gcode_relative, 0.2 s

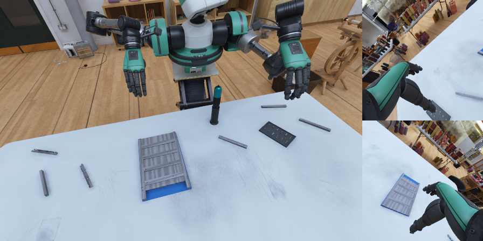R 406 -288 312, 0 0 -100, 100 0 0, 96, tips 15 -12 123, 21 106 124, 4 106 125, -13 107 122, -28 104 102. L 572 181 353, 0 0 -100, -100 0 0, 96, tips 15 12 123, 21 -106 124, 4 -106 125, -13 -107 122, -28 -104 102. Base. Camera 1015 -193 694, -70 5 -71, 13 99 -5

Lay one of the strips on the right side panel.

M100 (base) -1.3 -0.1 4.1
